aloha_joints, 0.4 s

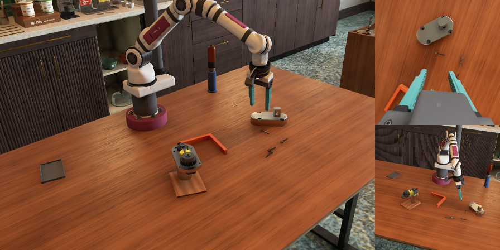R joints -23 41 79 -6 74 -108, 412 233 144, -12 20 -97, 97 24 -7, 50. Camera 1208 -676 737, -70 52 -49, 61 79 -5
[-0.401, 0.723, 1.371, -0.106, 1.287, -1.892, 0.62]

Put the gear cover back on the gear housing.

[-0.546, 0.889, 1.128, -0.096, 1.405, -2.148, 0.62]
